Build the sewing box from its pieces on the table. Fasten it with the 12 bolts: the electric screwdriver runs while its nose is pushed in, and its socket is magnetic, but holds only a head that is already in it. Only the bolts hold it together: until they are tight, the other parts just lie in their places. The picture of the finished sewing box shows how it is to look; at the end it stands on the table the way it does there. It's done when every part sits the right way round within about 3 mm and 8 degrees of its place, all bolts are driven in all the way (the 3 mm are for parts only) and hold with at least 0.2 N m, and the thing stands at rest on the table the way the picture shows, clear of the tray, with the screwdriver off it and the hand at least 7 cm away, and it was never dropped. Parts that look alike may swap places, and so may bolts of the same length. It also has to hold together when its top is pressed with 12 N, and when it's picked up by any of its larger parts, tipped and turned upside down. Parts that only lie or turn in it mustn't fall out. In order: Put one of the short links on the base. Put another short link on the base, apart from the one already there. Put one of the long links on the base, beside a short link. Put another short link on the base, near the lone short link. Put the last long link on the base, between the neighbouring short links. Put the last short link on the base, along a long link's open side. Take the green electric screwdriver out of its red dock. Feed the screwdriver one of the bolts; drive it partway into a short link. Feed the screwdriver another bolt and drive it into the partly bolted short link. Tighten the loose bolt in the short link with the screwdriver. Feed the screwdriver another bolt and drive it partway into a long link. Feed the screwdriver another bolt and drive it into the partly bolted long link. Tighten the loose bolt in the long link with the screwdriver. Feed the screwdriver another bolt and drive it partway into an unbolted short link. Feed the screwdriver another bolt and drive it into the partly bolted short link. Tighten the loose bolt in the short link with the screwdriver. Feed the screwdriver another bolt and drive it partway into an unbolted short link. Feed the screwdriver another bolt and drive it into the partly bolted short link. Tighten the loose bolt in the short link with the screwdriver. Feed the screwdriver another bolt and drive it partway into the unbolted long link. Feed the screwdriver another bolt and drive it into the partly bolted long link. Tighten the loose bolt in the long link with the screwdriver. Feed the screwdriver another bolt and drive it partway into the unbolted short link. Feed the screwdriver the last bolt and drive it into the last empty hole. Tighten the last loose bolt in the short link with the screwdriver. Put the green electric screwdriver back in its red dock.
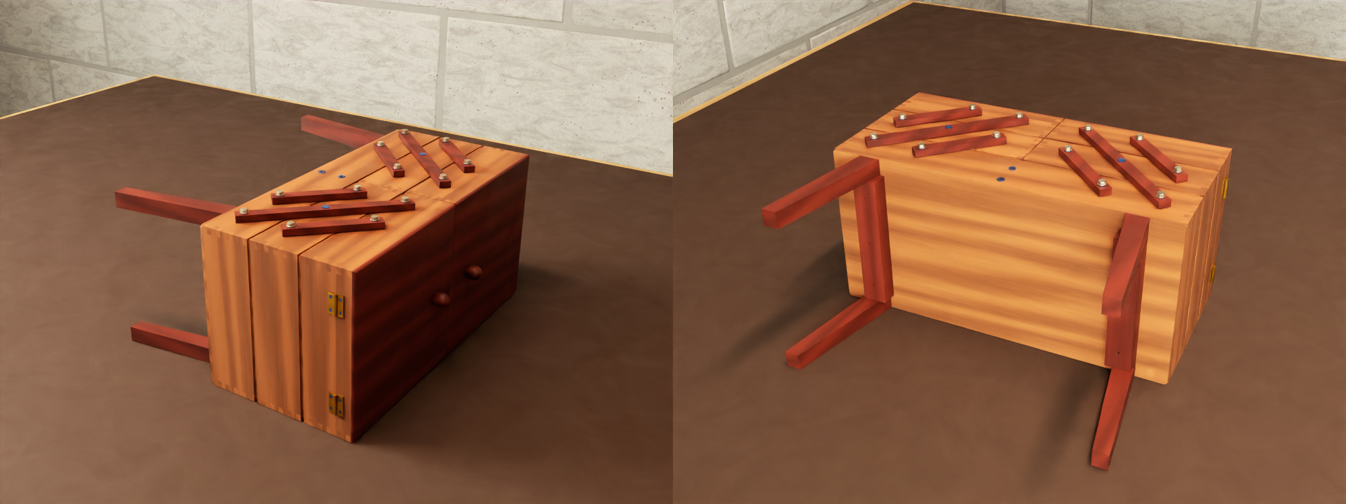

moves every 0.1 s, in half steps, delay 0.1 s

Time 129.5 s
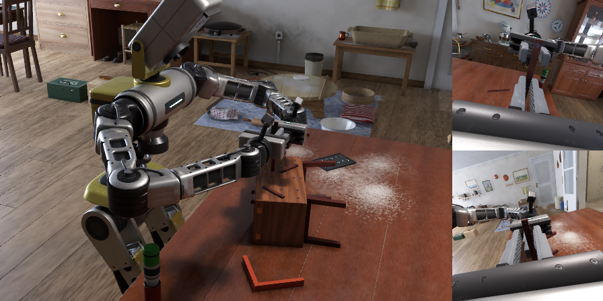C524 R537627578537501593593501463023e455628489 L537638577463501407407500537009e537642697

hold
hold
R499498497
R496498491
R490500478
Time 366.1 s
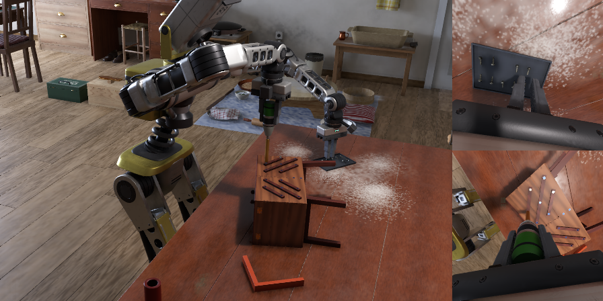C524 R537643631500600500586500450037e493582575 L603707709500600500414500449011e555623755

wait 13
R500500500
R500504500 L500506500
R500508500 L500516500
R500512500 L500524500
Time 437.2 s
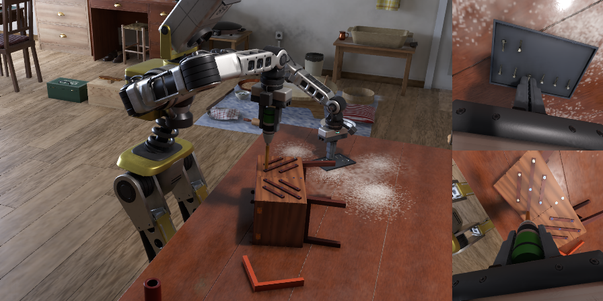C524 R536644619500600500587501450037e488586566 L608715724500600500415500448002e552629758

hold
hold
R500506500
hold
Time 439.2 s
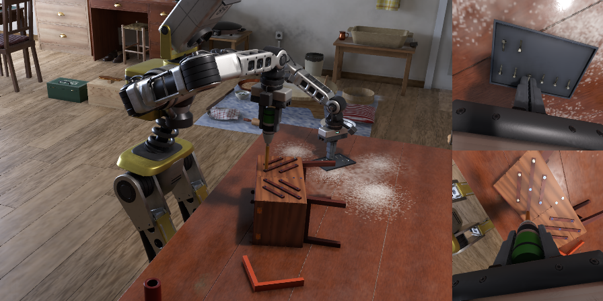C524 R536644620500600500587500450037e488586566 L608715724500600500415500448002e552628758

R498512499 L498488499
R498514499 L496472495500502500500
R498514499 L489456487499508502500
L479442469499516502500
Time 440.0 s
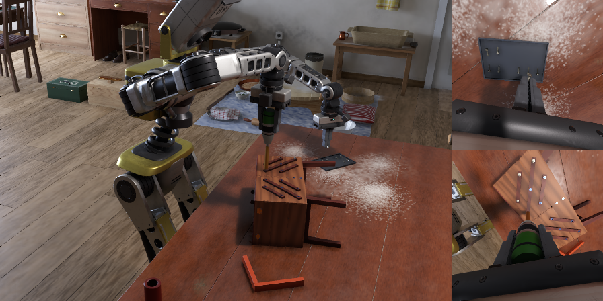C524 R536645620500600500587500450037e488586566 L598695711500600500405500468002e549624762

L457438439499528502500
L457440439499530502500
L459440436500530500500
L462444435493530500500
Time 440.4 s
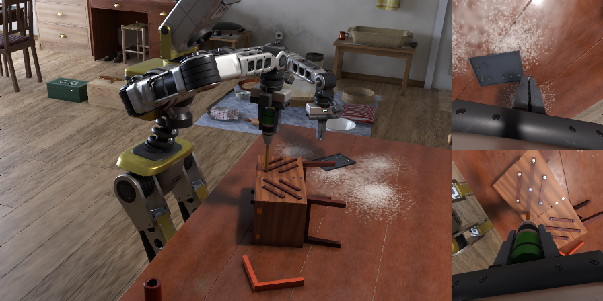C524 R536645620500600500587500450037e488586566 L589681698500600500401500490002e551622759

L465452442483530501500
L471466448469532505500
L476478451456532507500
L478488452451530508500
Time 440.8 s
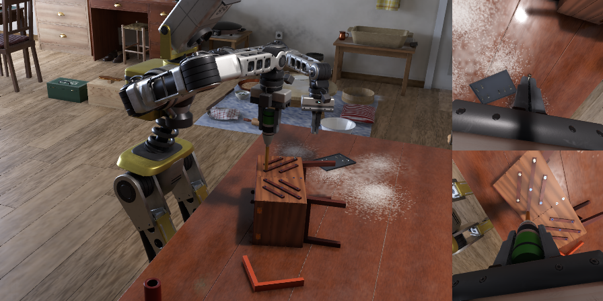C524 R536645620500600500587500450037e488586566 L582673686496598479401499513002e550621761

L477492453450530510500
L478492452450530514500
L479492453450530517500
L479492453454530519500
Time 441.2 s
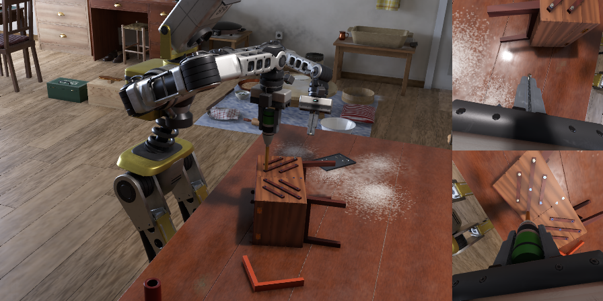C524 R536645620500600500587500450037e488586566 L577671676479583448407499536002e548622763

L478492452459528518500e516508484
L481494458471520513500
L485494470483510509500
L490498482492504505500
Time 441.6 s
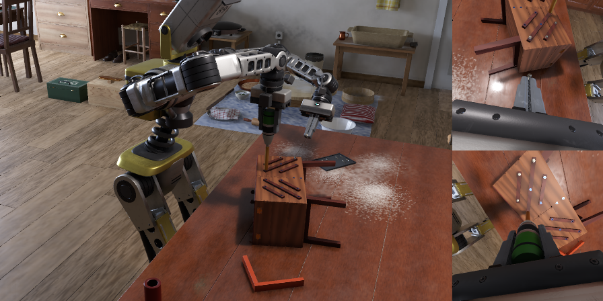C524 R536645620500600500587500450037e488586566 L573670667463566435413499549002e551624760

L496500488
hold
hold
hold
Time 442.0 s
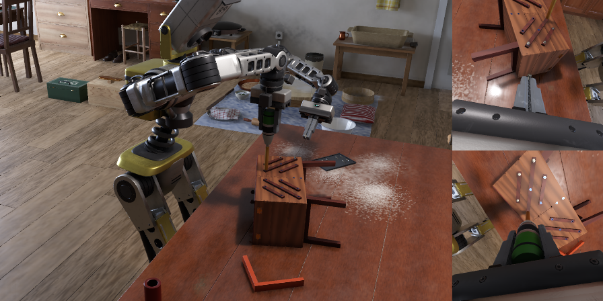C524 R536645620500600500587500450037e488586566 L572670666462566435413499550002e551625759

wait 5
R498508499
R498502499
R498498499500496500500
R498498499499490502500
R501496498499490502500
R501488498499494502500
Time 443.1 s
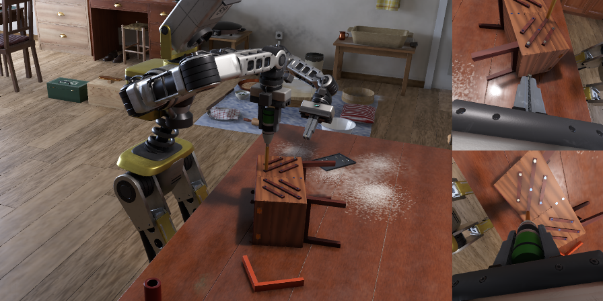C524 R536644620500600500589500454037e488586566 L572670666462566435413499550002e551625759

R501482498e494490506
hold
hold
R500498500
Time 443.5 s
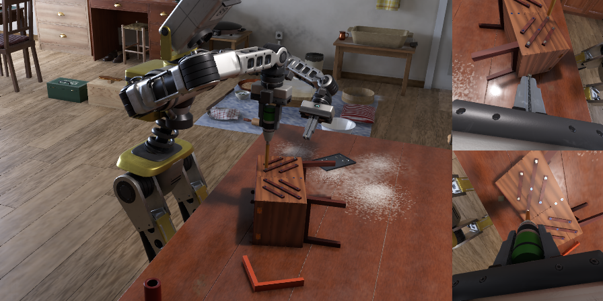C524 R536642619500600500589500455037e487585566 L572670666462566435413499550002e551625760

hold
hold
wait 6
R500490500
R503482502
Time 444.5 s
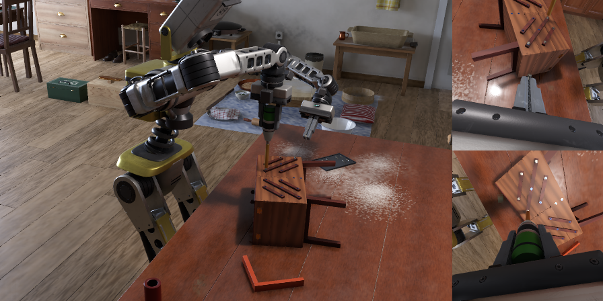C524 R536641619500600500589500455037e487585566 L572670666462566435413499550002e551625759

R516476512
R528476524500502500500
R541482536500504500500 L500500500
R552490542
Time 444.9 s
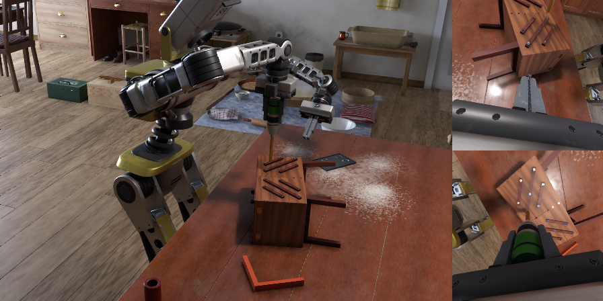C524 R542637624499600500589500454037e491583572 L572670666462566435413499550002e551625759

R557494545500504500500
R560494547
R559494549499504497500
R552496545499504497500
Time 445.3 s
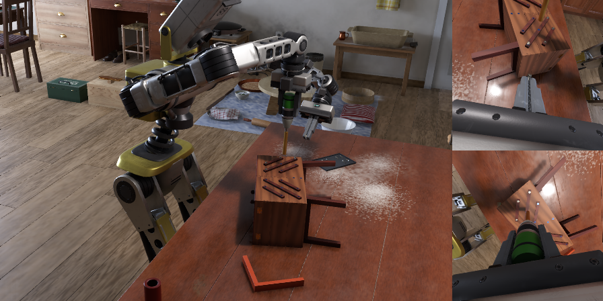C524 R554636634499600500587500451037e501585586 L572670666462566435413499550002e551625759

R539496532500504500500
R524496519
R511498509
hold
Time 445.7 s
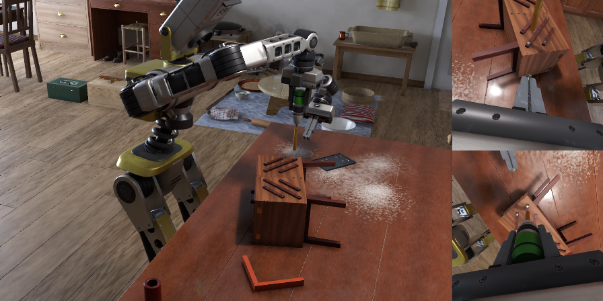C524 R560635639499600500587501450037e505587594 L572670666462566435413499550002e551625759

hold
hold
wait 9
R500498500500498500500
R500502500500492500500
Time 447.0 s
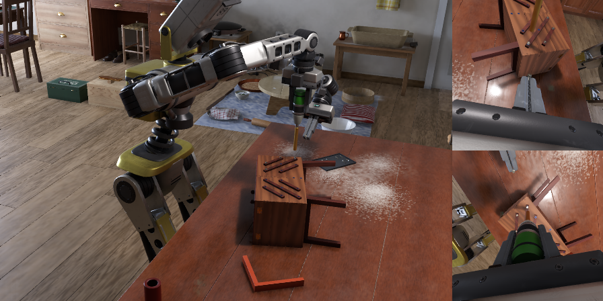C524 R560635639499600500587500450037e505587594 L572670666462566435413499550002e551625759

R501506503500484500500
R501512505500474500500
R503516507500466500500
R503520507501462498500
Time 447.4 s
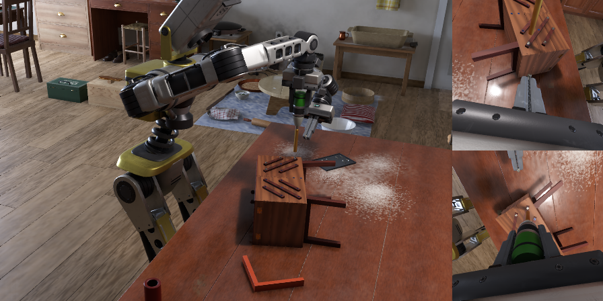C524 R561638640499600500594501467037e506589594 L572670666462566435413499550002e551625759

R501518505501464498500
R502514504500472500500e503504502
R502508504500480500500
R501506503500490500500
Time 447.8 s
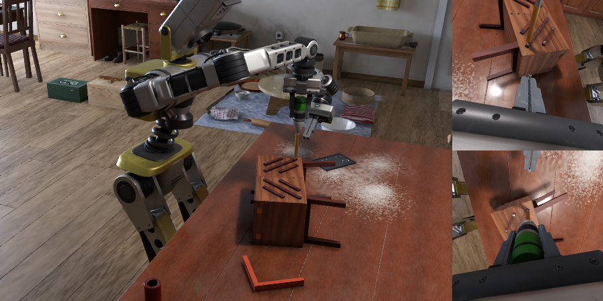C524 R561642641500600500599500488037e507590594 L572670666462566435413499550002e551625759

R497504501
R497502501
R496500502500504500500
R502500501500516500500
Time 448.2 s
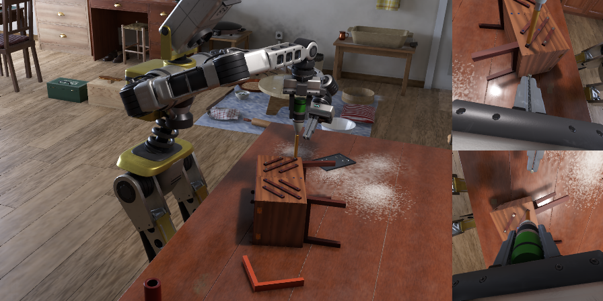C524 R561643641500600500599500488037e507591594 L572670666462566435413499550002e551625759

R505498499500530500500
R504498500500538500500
R502498504499538497500
R497498501499536497500
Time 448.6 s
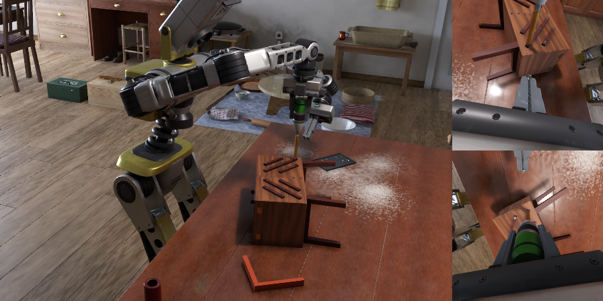C524 R561643641499600499593501464037e507590595 L572670666462566435413499550002e551625759

R498498496501536498500
R499500497501538498500
R503500499500538500500
R503500502499536502500
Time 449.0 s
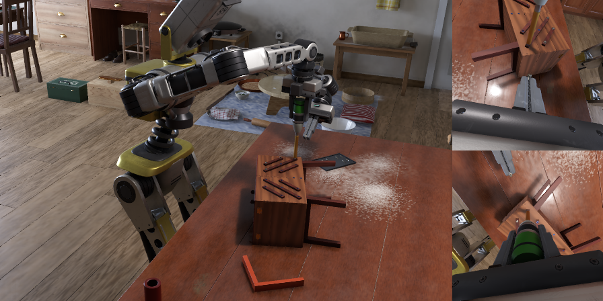C524 R561643641500600500580500440037e506589594 L572670666462566435413499550002e551625759

R503500499500536500500
R500502500498536499500
R500502500501534498500
R500502500500520500500
